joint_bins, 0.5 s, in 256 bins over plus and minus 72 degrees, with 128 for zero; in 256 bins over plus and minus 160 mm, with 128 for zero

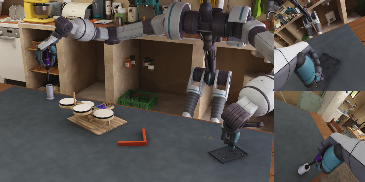R joints 16 72 33 93 49 -80 35, 582 -830 993, -3 -3 -100, 72 -70 1, 25, tips 22 34 153, 33 79 154, 9 80 154. L joints 108 39 -98 65 116 -100 -130, 731 305 789, -4 2 -100, 91 41 -3, 0, tips 24 -45 133, 27 -72 136, 9 -54 93. Torso joints 418. Base. Camera 2017 472 1547, -84 -41 -37, -44 90 0

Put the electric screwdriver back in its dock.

126 123 123 127 123 134 129 22 127 127 128 128 128 128 128 128 128 128 128 128 128 128 128 128 0 128 128 128 128 128 128 128 128 128 128 128 128 128
